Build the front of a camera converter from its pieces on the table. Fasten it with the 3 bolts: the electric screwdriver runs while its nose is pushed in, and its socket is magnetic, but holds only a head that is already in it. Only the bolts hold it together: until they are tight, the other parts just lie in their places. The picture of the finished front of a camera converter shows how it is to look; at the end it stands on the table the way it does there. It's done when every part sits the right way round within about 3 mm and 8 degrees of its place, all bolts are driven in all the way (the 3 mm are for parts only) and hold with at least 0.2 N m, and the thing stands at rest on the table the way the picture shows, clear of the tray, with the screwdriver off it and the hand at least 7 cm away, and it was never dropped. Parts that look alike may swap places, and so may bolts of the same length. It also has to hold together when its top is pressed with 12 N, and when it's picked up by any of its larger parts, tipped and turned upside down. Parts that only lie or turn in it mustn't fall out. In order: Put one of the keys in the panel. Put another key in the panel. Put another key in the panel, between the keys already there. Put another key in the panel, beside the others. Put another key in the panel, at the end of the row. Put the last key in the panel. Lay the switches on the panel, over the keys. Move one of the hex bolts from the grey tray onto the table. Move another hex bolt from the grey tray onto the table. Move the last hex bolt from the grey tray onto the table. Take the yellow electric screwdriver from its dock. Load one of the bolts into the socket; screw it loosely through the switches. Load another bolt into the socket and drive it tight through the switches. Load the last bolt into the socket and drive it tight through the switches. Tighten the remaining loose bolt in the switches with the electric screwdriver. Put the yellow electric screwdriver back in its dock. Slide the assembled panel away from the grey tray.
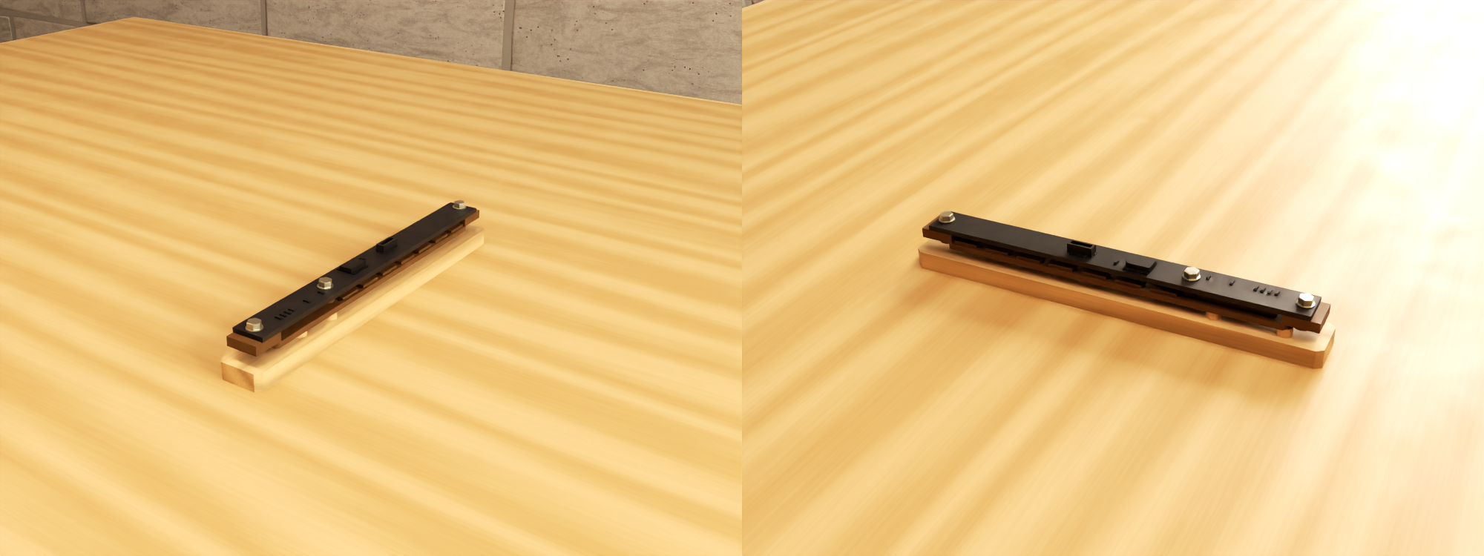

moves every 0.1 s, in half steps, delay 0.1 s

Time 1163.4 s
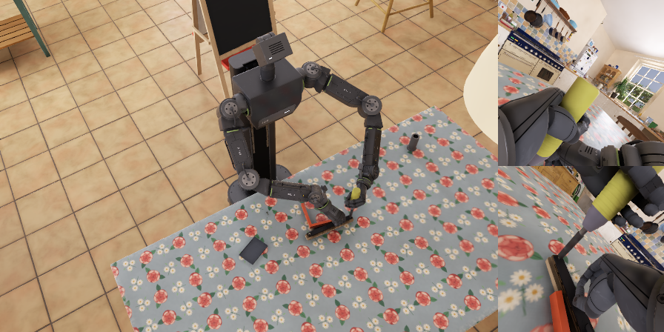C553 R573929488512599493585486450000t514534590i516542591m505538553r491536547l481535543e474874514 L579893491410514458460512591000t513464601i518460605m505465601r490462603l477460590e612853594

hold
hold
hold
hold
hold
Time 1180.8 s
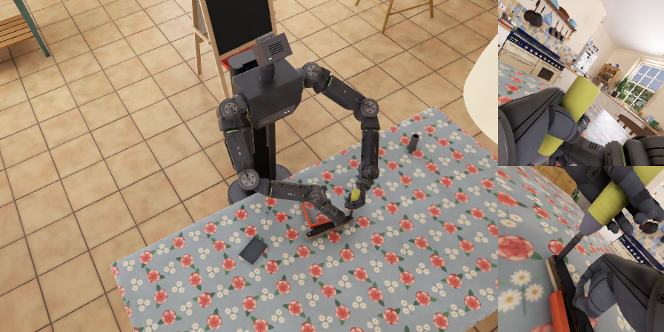C553 R573929488512599493585486450000t514534590i516542591m505538553r491536547l481535543e474875514 L579895491410515458460512591000t514461599i518457605m505465601r490462603l477458592e611862597

Ll502502499
hold
hold
hold
Ll501501500
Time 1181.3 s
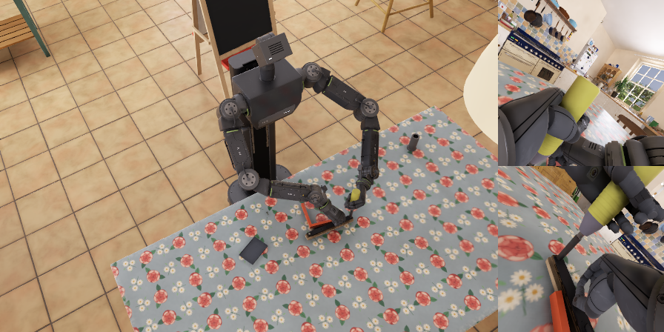C553 R573929488512599493585486450000t514534590i516542591m505538553r491536547l481535543e474875514 L579895491410515458460512591000t514461599i518457605m505465601r490462603l477459591e611862597

hold
hold
hold
Ll502502499
hold
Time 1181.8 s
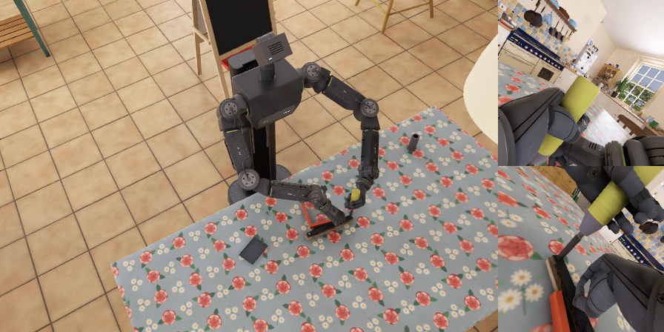C553 R573929488512599493585486450000t514534590i516542591m505538553r491536547l481535543e474875514 L579895491410515458460512591000t514461599i518457605m505465601r490462603l477458592e611862597

hold
hold
Ll501501500
hold
hold
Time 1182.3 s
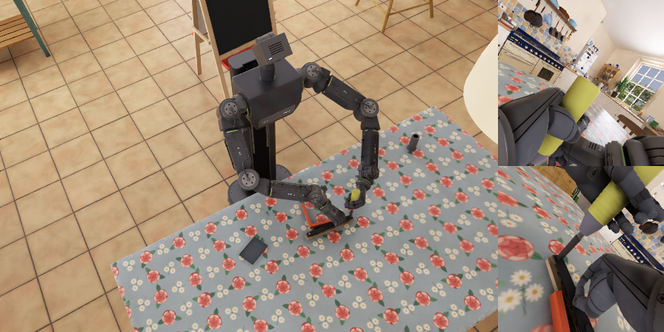C553 R573929488512599493585486450000t514534590i516542591m505538553r491536547l481535543e474875514 L579895491410515458460512591000t514461599i518457605m505465601r490462603l478458591e611862597

Ll502502499
hold
hold
hold
Ll501501500
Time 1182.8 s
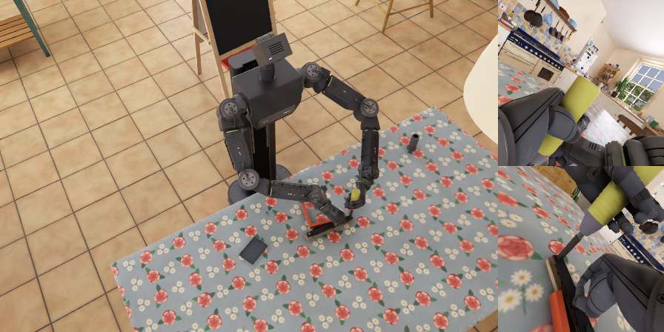C553 R573929488512599493585486450000t514534590i516542591m505538553r491536547l481535543e474875514 L579895491410515458460512591000t514461599i518457605m505465601r490462603l478459591e611862597

hold
hold
hold
hold
Ll502502499
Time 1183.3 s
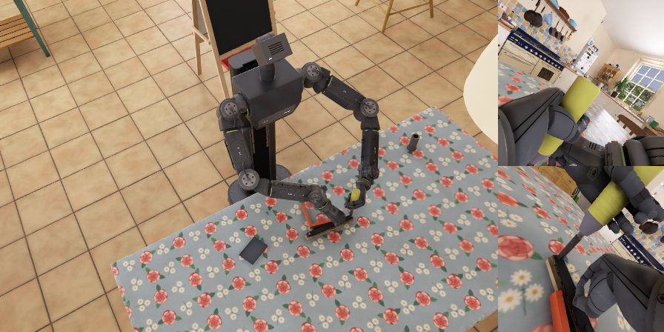C553 R573929488512599493585486450000t514534590i516542591m505538553r491536547l481535543e474875514 L579895491410515458460512591000t514461599i518457605m505465601r490462603l477458592e611862597

Lt504476485
hold
Ll501501499
hold
hold
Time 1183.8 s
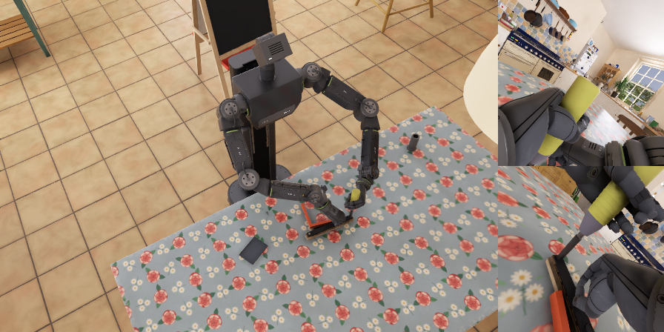C553 R573929488512599493585486450000t514534590i516542591m505538553r491536547l481535543e474875514 L579895491410515458460512591000t514461599i518457605m505465601r490462603l478459591e611862597

hold
Ll500499500
hold
hold
hold
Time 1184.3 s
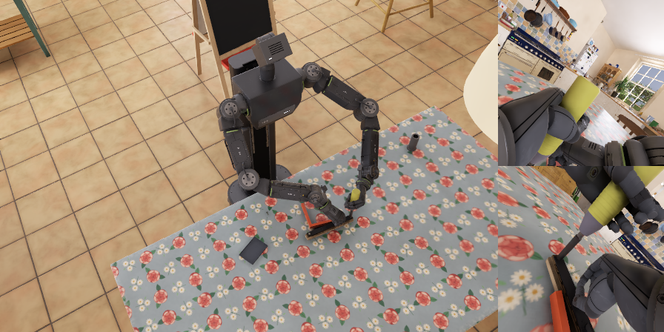C553 R573929488512599493585486450000t514534590i516542591m505538553r491536547l481535543e474875514 L579895491410515458460512591000t514461599i518457605m505465601r490462603l478458591e611862597

hold
hold
hold
hold
hold
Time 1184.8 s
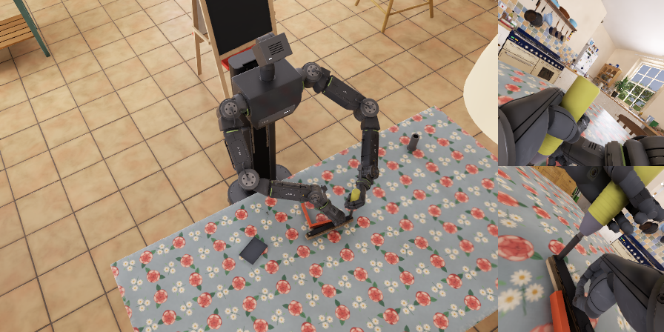C553 R573929488512599493585486450000t514534590i516542591m505538553r491536547l481535543e474875514 L579895491410515458460512591000t514461599i518457605m505465601r490462603l478458591e611862597

hold
hold
hold
hold
hold
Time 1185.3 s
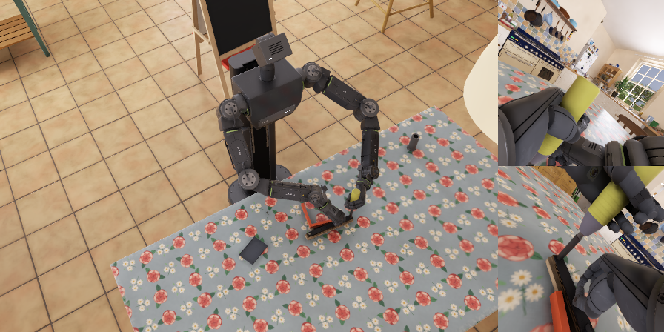C553 R573929488512599493585486450000t514534590i516542591m505538553r491536547l481535543e474875514 L579895491410515458460512591000t514461599i518457605m505465601r490462603l478458591e611862597

hold
hold
hold
hold
hold
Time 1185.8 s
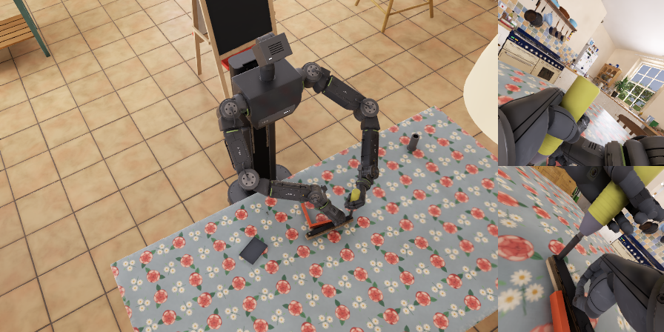C553 R573929488512599493585486450000t514534590i516542591m505538553r491536547l481535543e474875514 L579895491410515458460512591000t514461599i518457605m505465601r490462603l478458591e611862597

hold
hold
hold
Ll499500500
hold
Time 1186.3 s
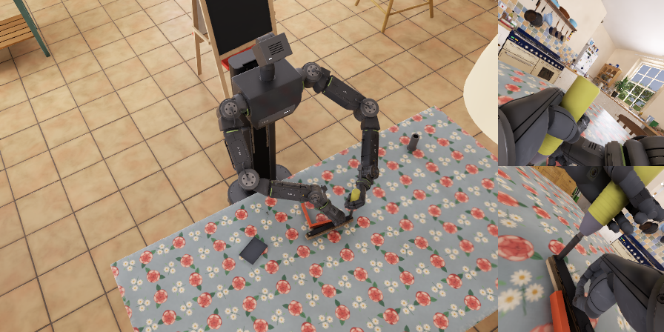C553 R573929488512599493585486450000t514534590i516542591m505538553r491536547l481535543e474875514 L579895491410515458460512591000t514461599i518457605m505465601r490462603l478458591e611862597

hold
Ll501500500
hold
hold
hold
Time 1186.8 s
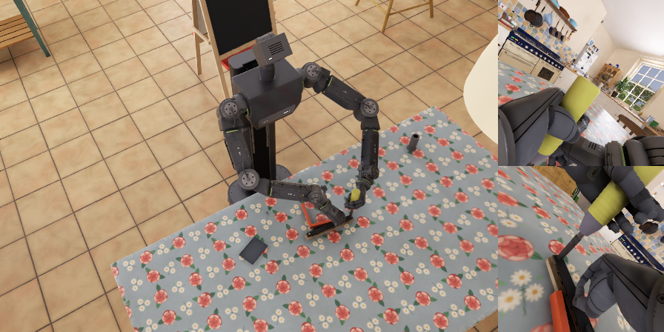C553 R573929488512599493585486450000t514534590i516542591m505538553r491536547l481535543e474875514 L579895491410515458460512591000t514461599i518457605m505465601r490462603l478457591e611862597

Ll499500500
hold
hold
hold
Ll501501500
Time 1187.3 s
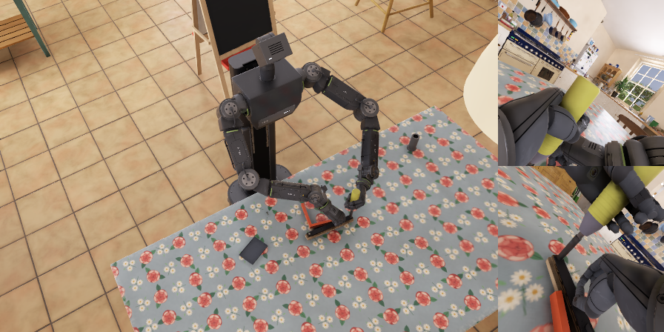C553 R573929488512599493585486450000t514534590i516542591m505538553r491536547l481535543e474875514 L579895491410515458460512591000t514461599i518457605m505465601r490462603l477457591e611862597

hold
hold
hold
hold
hold
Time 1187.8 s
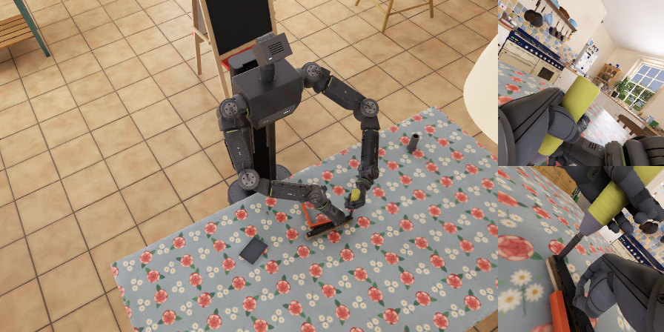C553 R573929488512599493585486450000t514534590i516542591m505538553r491536547l481535543e474875514 L579895491410515458460512591000t514461599i518457605m505465601r490462603l477458591e611862597

Li498524487
hold
hold
hold
hold
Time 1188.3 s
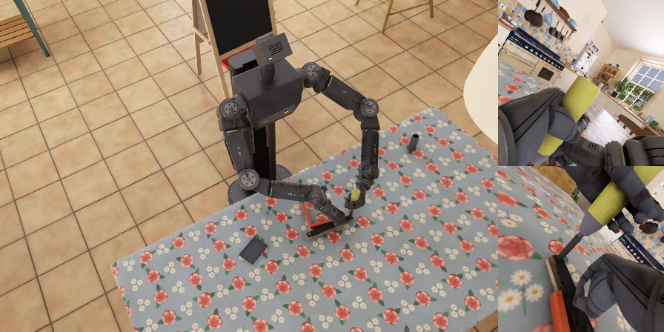C553 R573929488512599493585486450000t514534590i516542591m505538553r491536547l481535543e474875514 L579895491410515458460512591000t514461599i518457606m505465601r490462603l477458591e611862597

hold
hold
hold
hold
hold
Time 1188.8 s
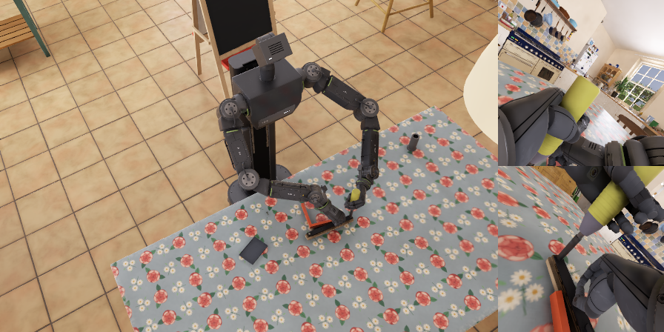C553 R573929488512599493585486450000t514534590i516542591m505538553r491536547l481535543e474875514 L579895491410515458460512591000t514461599i518457606m505465601r490462603l477458591e611862597

hold
R494498504 L498502502
R484494509 L498500502
R471490515 L490500500502500496500
R459486521 L478502493506500486500
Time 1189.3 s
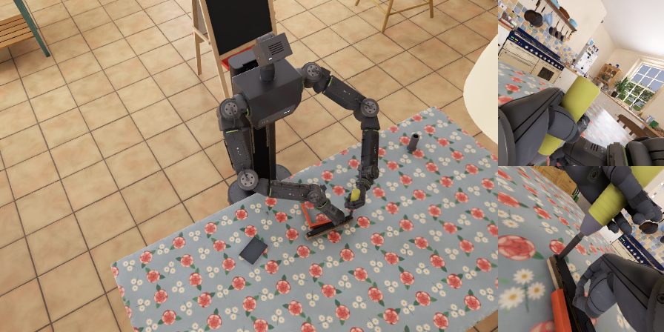C553 R572929489512599493585486450000t514534590i516542591m505538553r491536547l481535543e473875514 L579895491410515458460512591000t514461599i518457606m505465601r490462603l477458591e611862598

R453484526 L468506489509500478500
R449484528 L464510487511500474500
R451484528e452498492 L462510487511500472500
R455484525 L462512487513500472500
R459488523 L462514485513500472500
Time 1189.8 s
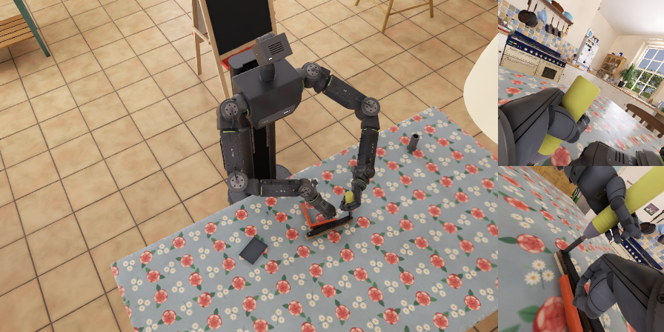C553 R562925495512599493585486450000t514534590i516542591m505538553r491536547l481535543e462876513 L573897489415533460462512592000t514461599i518457606m505465601r490462603l477458591e611858596

R463490521 L462516485513500472500
R471492515 L462518485511500472500
L462518485511500470500
L470516489511500476500
L484506493506500486500
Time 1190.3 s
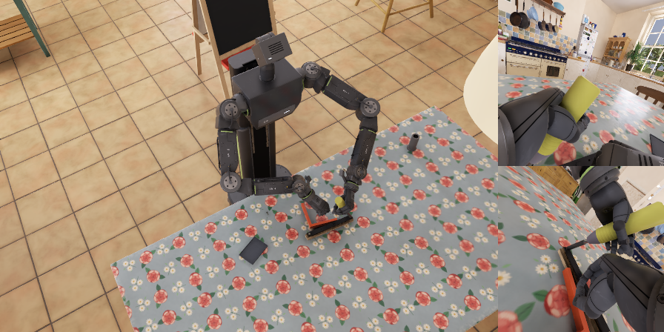C553 R556924498512599493585486450000t514534590i516542591m505538553r491536547l481535543e455876512 L566902485424554464464511593000t514461599i518457606m505465601r490462603l477458591e610853590

L494494500
L498488502
L498486504
Lt505476484
hold
